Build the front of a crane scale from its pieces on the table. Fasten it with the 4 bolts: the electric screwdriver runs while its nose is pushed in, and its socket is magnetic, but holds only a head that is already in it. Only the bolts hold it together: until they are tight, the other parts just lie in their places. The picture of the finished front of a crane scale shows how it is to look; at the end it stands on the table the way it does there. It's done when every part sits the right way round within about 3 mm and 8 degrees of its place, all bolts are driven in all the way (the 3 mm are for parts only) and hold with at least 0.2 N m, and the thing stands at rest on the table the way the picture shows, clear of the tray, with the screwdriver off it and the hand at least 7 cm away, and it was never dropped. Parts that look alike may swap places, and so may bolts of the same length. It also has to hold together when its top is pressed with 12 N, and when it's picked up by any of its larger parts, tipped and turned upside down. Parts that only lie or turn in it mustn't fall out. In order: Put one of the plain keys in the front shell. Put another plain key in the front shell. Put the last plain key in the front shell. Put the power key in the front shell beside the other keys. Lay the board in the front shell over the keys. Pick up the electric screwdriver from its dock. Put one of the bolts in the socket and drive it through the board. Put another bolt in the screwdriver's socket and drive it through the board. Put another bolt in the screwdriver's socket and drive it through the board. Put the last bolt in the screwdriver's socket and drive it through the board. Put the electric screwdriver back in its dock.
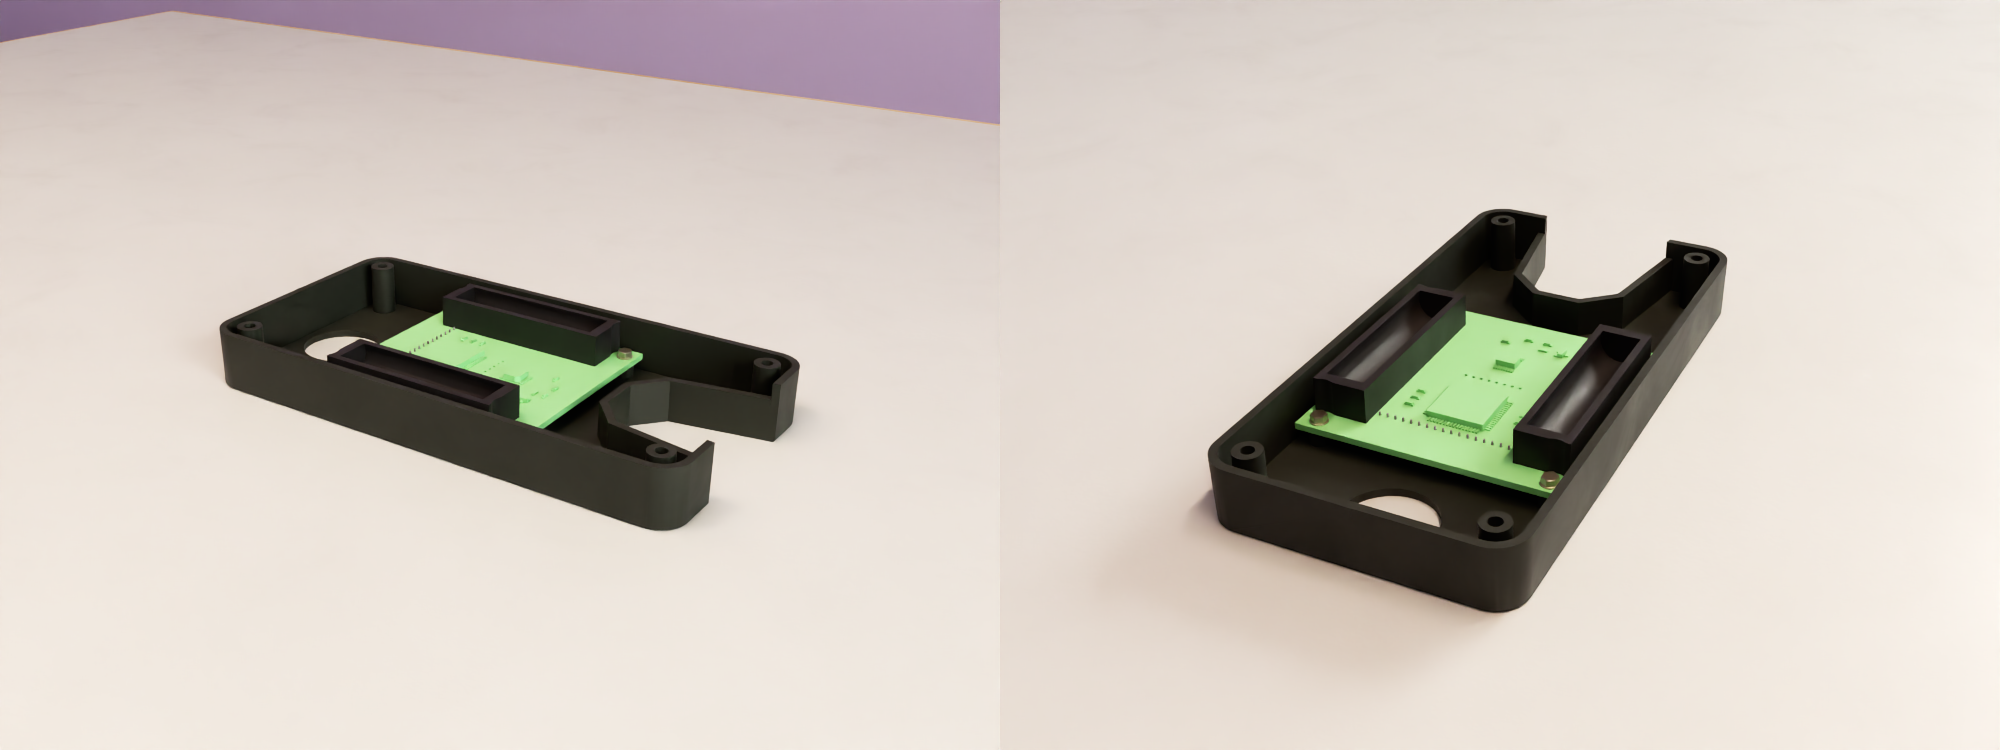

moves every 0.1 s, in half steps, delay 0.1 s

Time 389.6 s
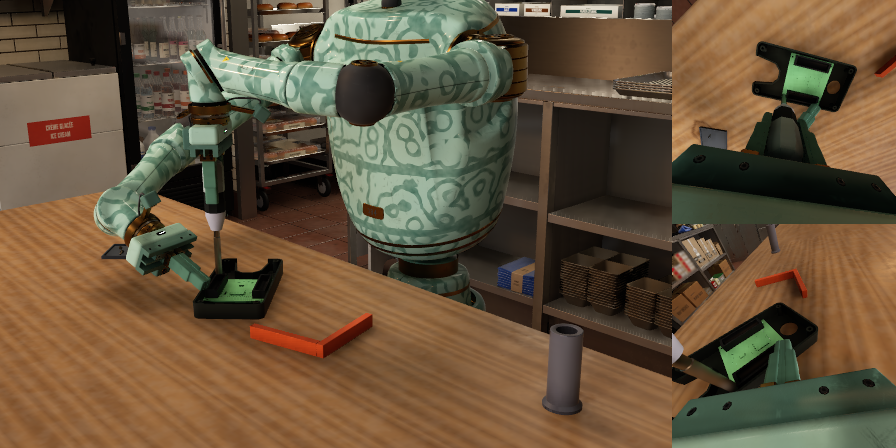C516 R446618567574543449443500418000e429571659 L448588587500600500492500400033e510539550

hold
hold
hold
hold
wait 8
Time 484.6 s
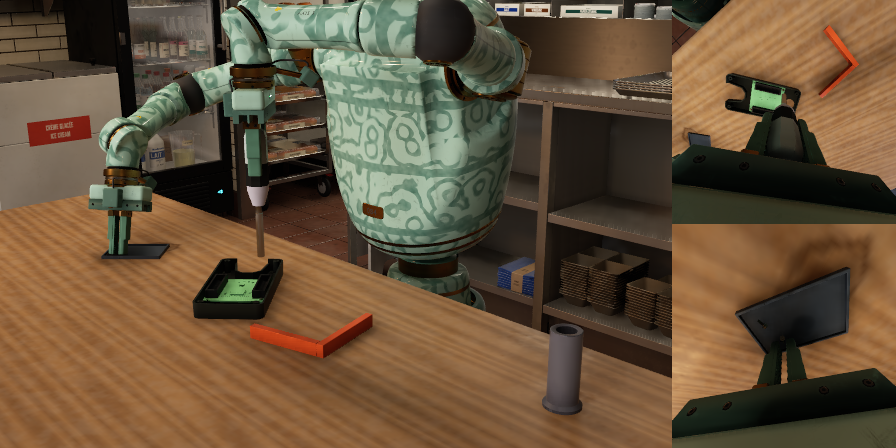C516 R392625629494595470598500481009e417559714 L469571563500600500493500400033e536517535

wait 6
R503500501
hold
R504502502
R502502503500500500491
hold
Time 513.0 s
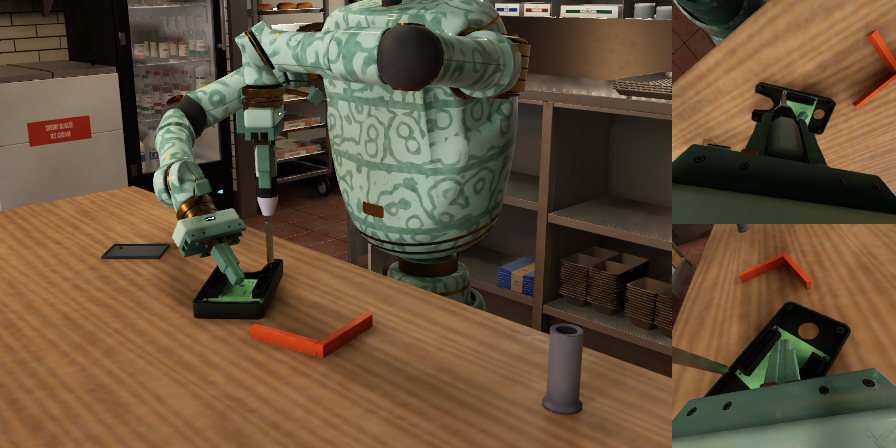C516 R460618570552561440424501435000e422566672 L471581586499600500492500400033e526526538

hold
hold
hold
hold
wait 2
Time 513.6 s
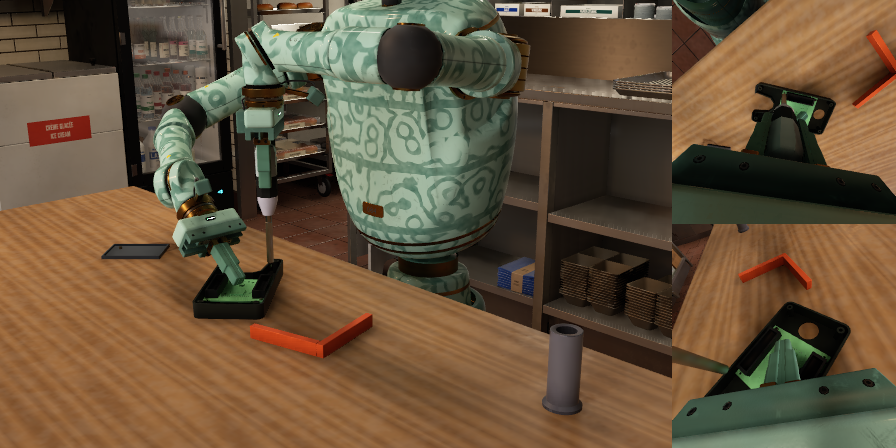C516 R460618570552561440424501435000e421566672 L471581586500600500492500400033e526526538

L501498502
hold
hold
hold
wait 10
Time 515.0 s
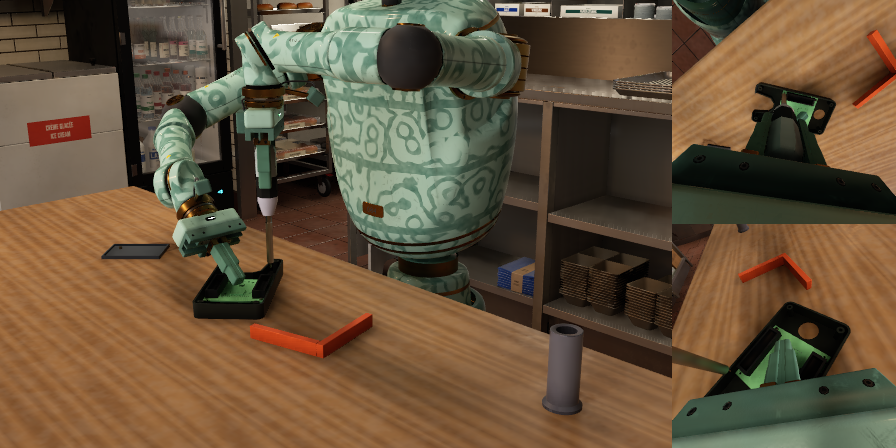C516 R460618570552561440424501435000e421566672 L471581586500600500492500400033e526526538

hold
hold
hold
hold
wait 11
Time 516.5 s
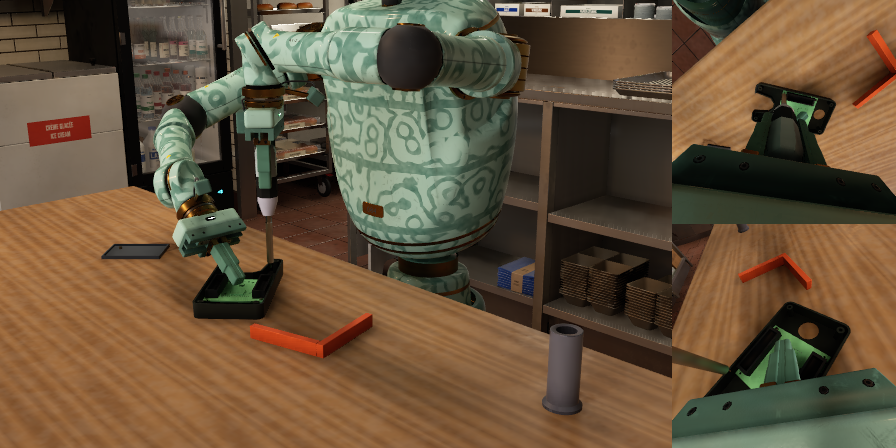C516 R460618570552561440424501435000e421566672 L471581586500600500492500400033e526526538

hold
hold
hold
hold
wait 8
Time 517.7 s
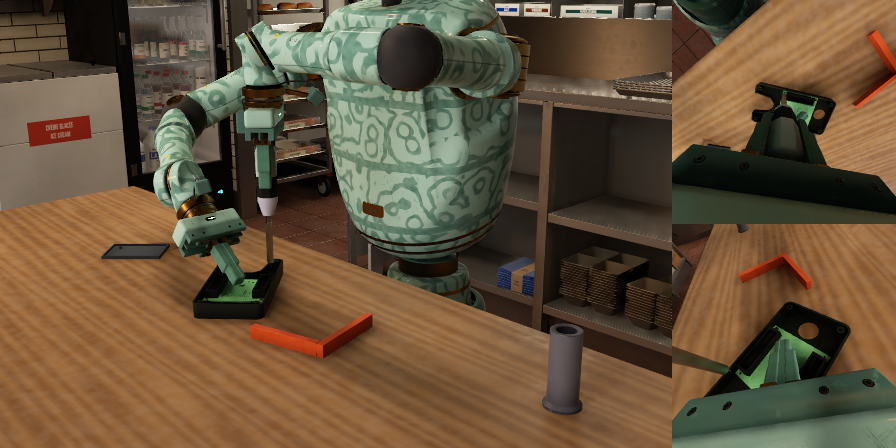C516 R460618570552561440424501435000e421566672 L471581586500600500492500400033e526526538

hold
hold
hold
hold
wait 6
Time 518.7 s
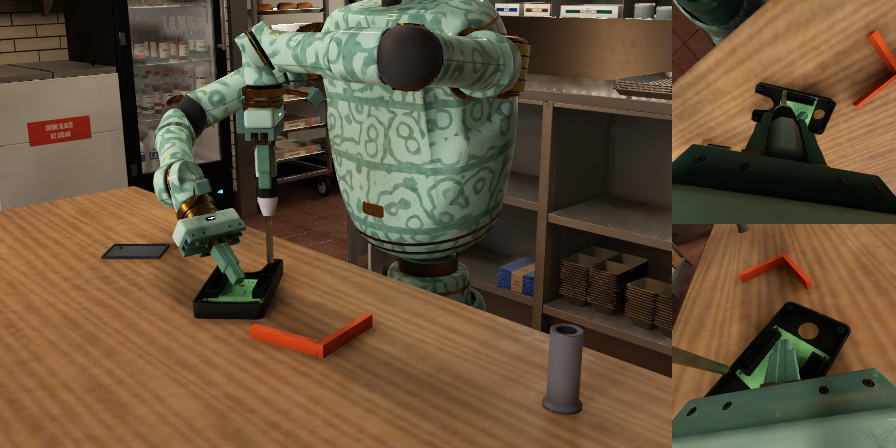C516 R460618570552561440424501435000e421566672 L471581586500600500492500400033e526526538

hold
hold
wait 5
R501500502 L501498502
R503506501 L501506502
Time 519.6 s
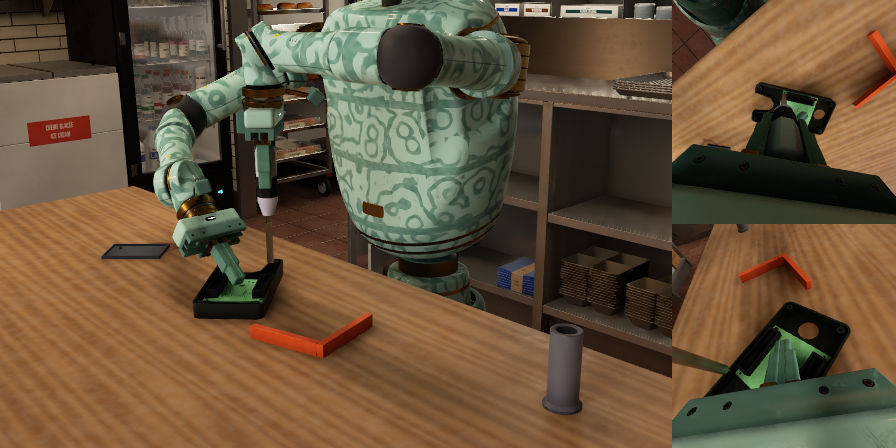C516 R460618570552561440424501435000e421566672 L471581586500600500492500400033e526526538

R503512501 L500514504
R501512502 L499516503
R498508501 L501512502
R498506501 L503510501
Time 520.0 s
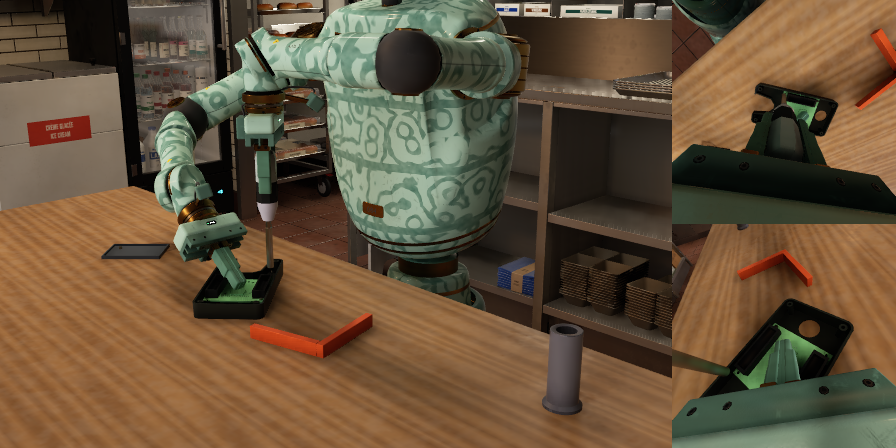C516 R460620570552561440424501435000e422567672 L470584586499600500492500400033e525528539

R500506500 L502510499
R500506500 L499506498
R501506502 L499502498
R499508503 L501500497
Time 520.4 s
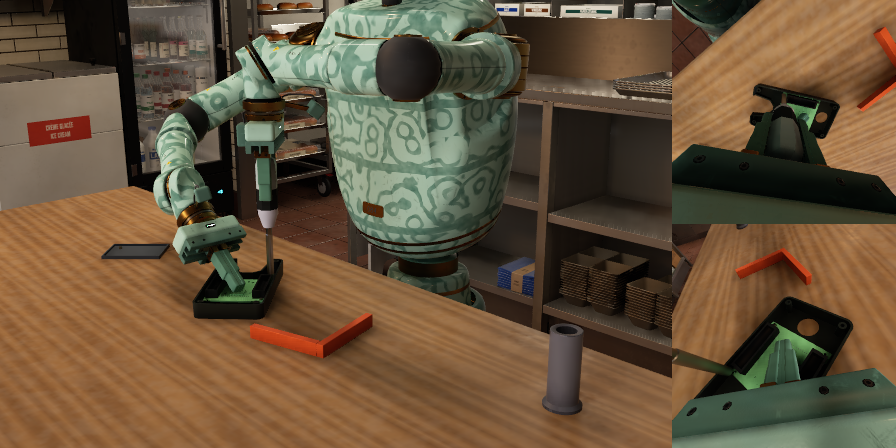C516 R459621569552560439424500435000e422568672 L470587586500600500492500400033e525529538

R499510503 L501498495
L502498496
L502498496
L502498496
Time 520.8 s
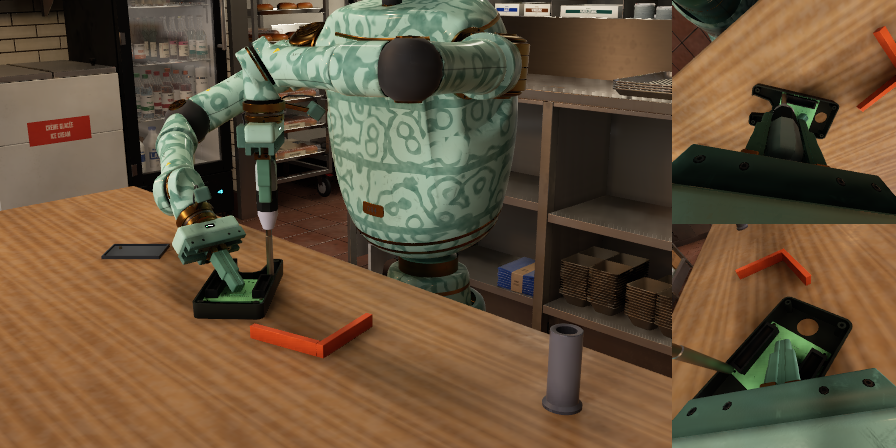C516 R459621570552560439424500435000e423569672 L471587585499600500492500400033e526530538

hold
L499498498
L497500499
hold
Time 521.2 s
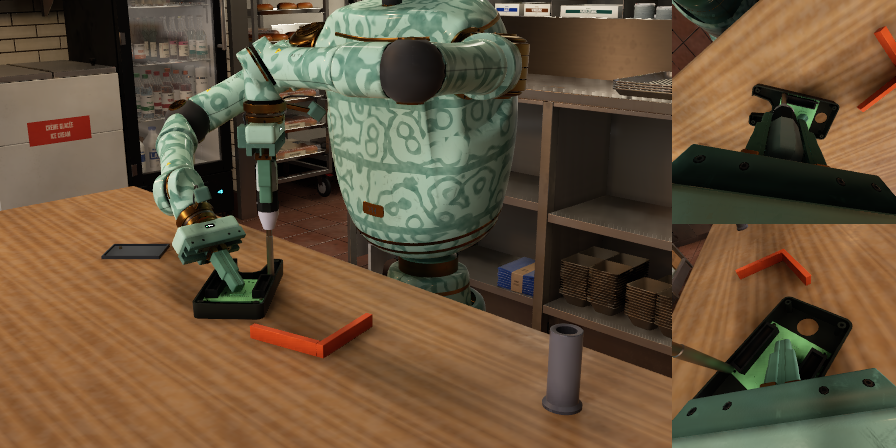C516 R459621570552560439424500435000e423569672 L471587585499600501492501400033e526530538

L498500501
L499500503
L502500503
L502498503
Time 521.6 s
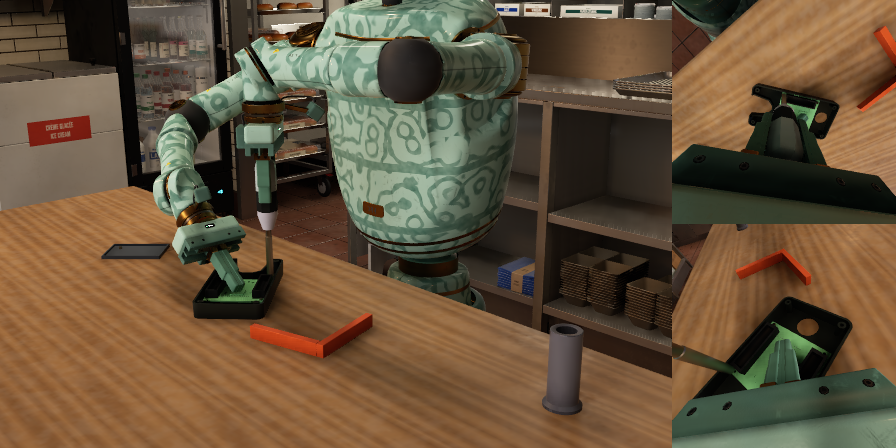C516 R459621570552560439424500435000e423569672 L470587585500600500492500400033e526530538

hold
hold
hold
hold
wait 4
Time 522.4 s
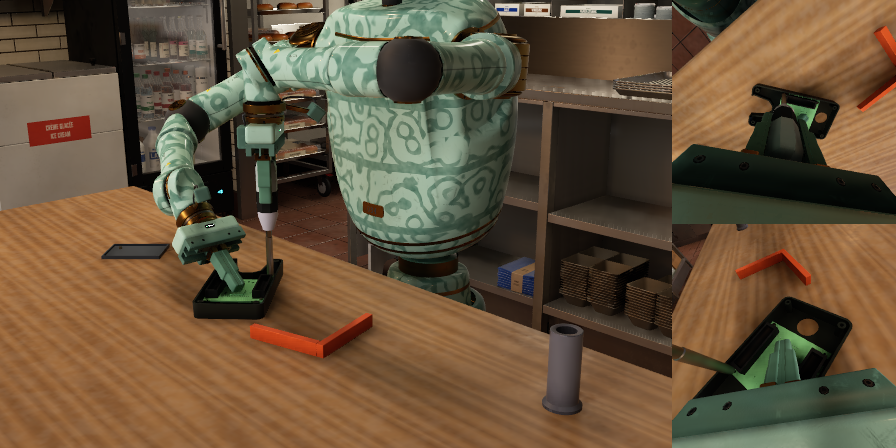C516 R459621570552560439424500435000e423569672 L470588586499600500492500400033e526530538

hold
hold
hold
hold
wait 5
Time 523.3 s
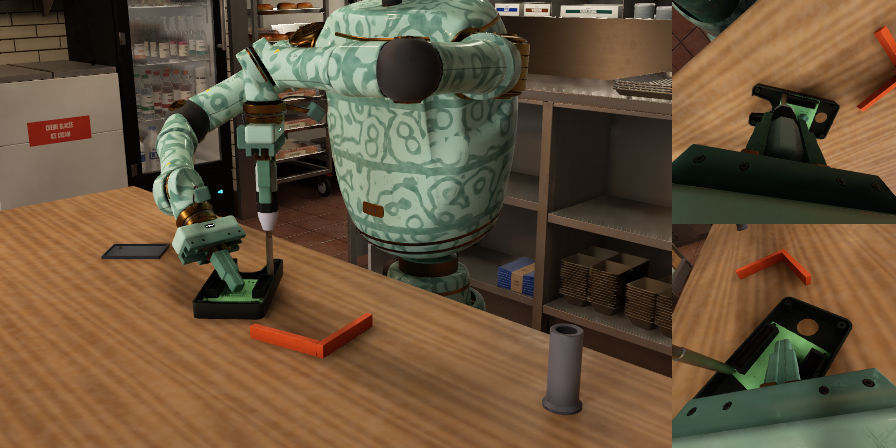C516 R459621570552560439424500435000e423569672 L470588586499600500492500400033e526530538

hold
hold
hold
hold
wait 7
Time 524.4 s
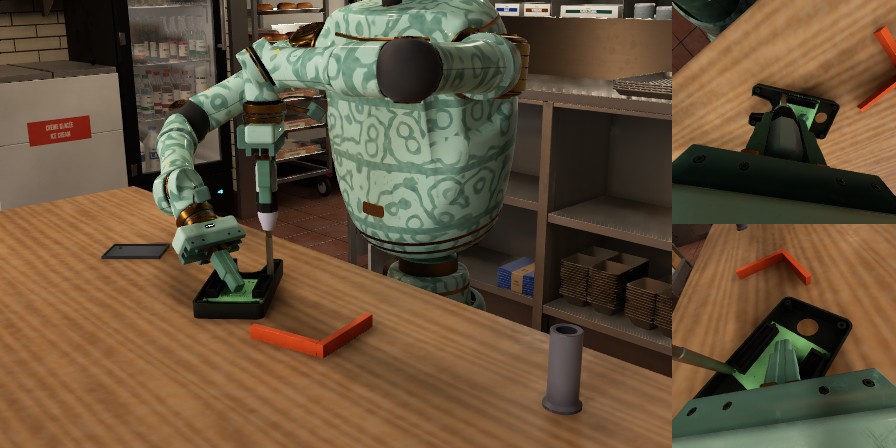C516 R459621570552560439424500435000e423569672 L470588586499600500492500400033e526530538

hold
hold
hold
hold
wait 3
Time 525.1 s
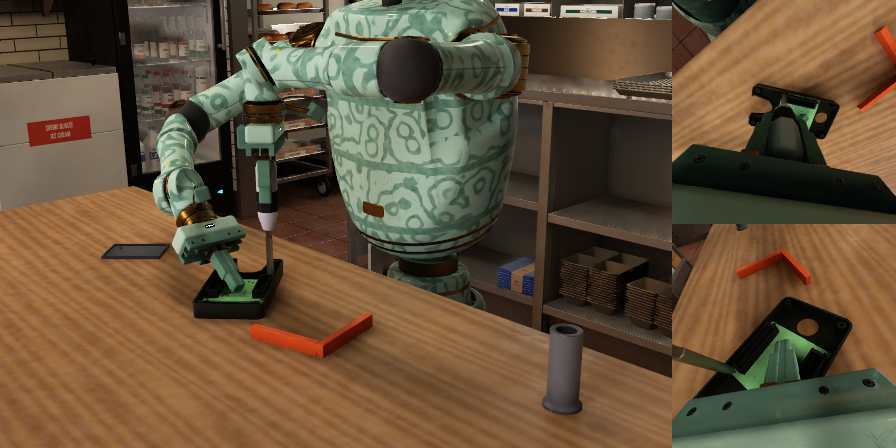C516 R459621570552560439424500435000e423569672 L470588586499600500492500400033e526530538

hold
hold
hold
hold
hold
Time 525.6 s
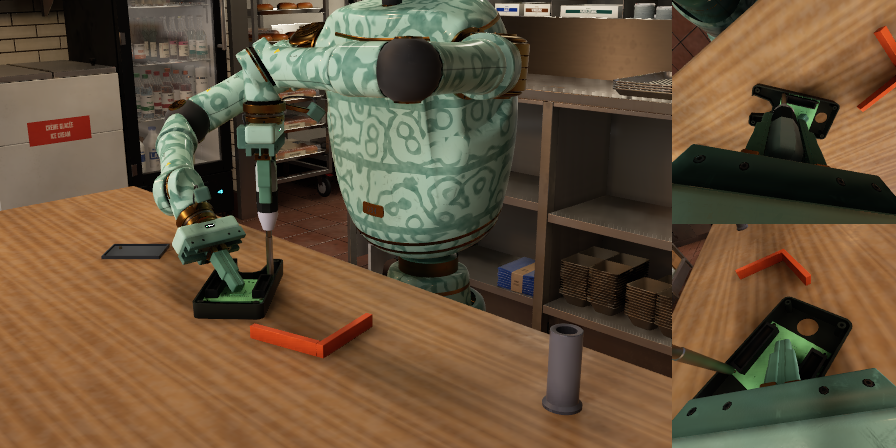C516 R459621570552560439424500435000e423569672 L470588586499600500492500400033e526530538

hold
hold
hold
hold
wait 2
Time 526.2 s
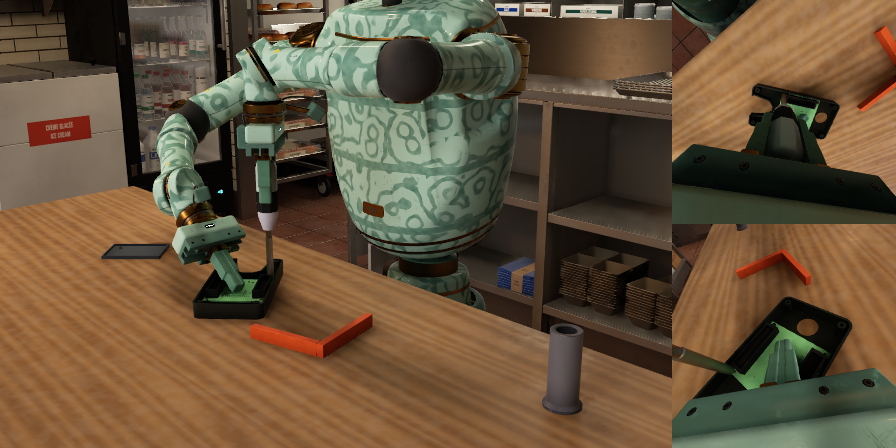C516 R459621570552560439424500435000e423569672 L470588586499600500492500400033e526530538

hold
L500498500
L500504500
L500508500
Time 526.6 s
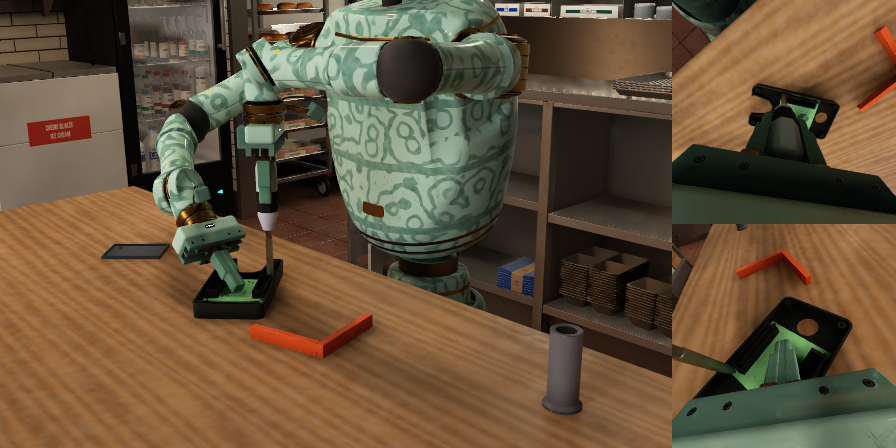C516 R459621570552560439424500435000e423569672 L470588586499600500492500400033e526530538

L500510500
L501512502
hold
L502508499
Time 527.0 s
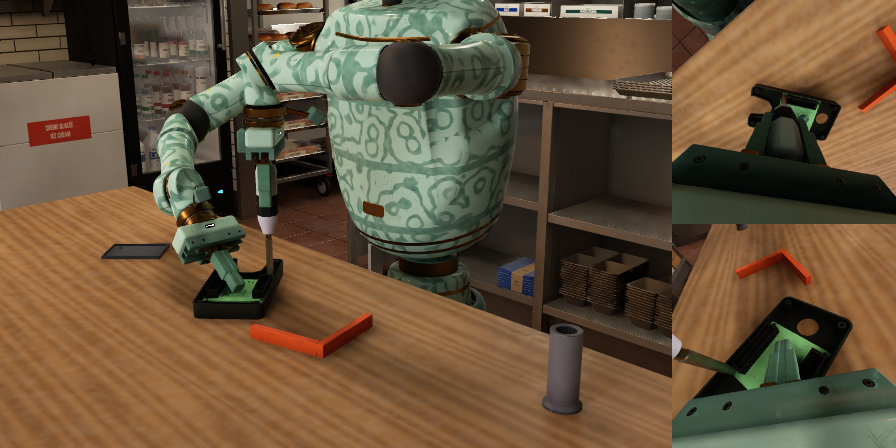C516 R459621570552560439424500435000e423569672 L470589586499600499492499400033e525531538

L502508499
hold
L500508500
L500510500
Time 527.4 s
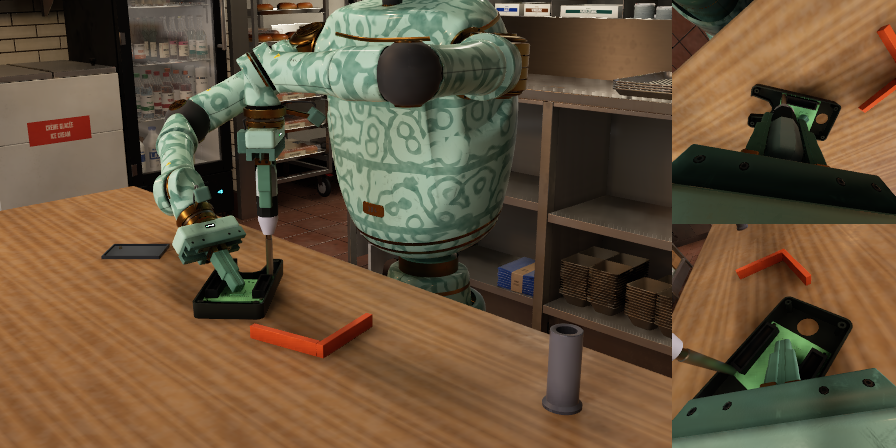C516 R459621570552560439424500435000e423569672 L470589586499600500492500400033e526531538

hold
hold
hold
hold
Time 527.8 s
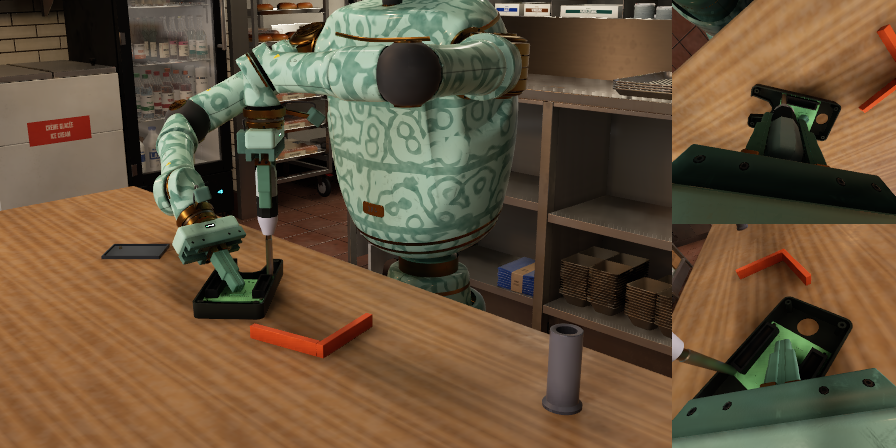C516 R459621570552560439424500435000e423569672 L470590586499600500492500400033e525531538

L502510499
hold
hold
L500510500
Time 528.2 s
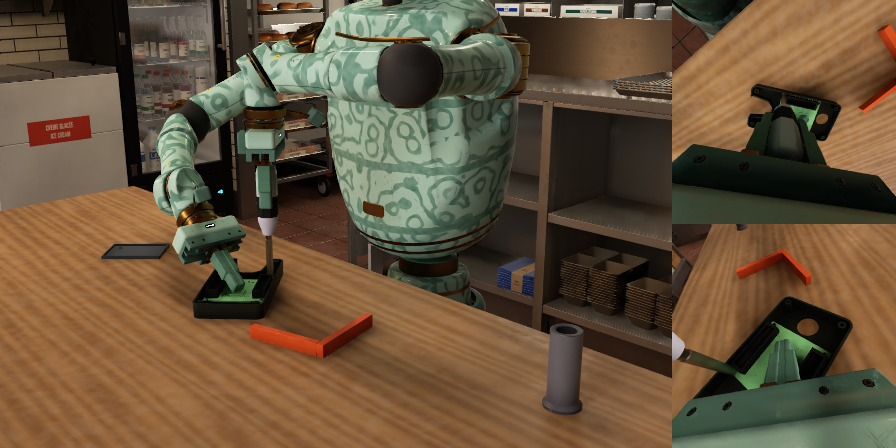C516 R459621570552560439424500435000e423569672 L470590586499600500492500400033e526532538

hold
hold
hold
L502510499
